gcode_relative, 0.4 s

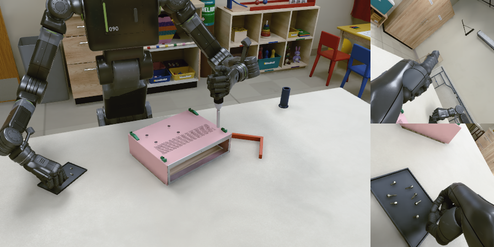R 425 -339 10, -2 2 -100, 39 92 1, 0, tips 17 39 106, 19 53 108, 6 43 70, -10 41 62, -22 40 56. L 469 173 359, -18 -98 0, -98 18 1, 0, tips 66 -95 79, 22 -48 81, 5 -43 78, -11 -41 77, -30 -54 80. Base. Camera 1390 -193 792, -81 27 -52, 32 95 0

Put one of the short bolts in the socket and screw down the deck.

T1 G91 G1 X0.6 Y0.4 Z3.0 A0.0 B-0.8 C0.0 S0.2
T2 G91 G1 X-0.4 Y-0.1 Z0.2
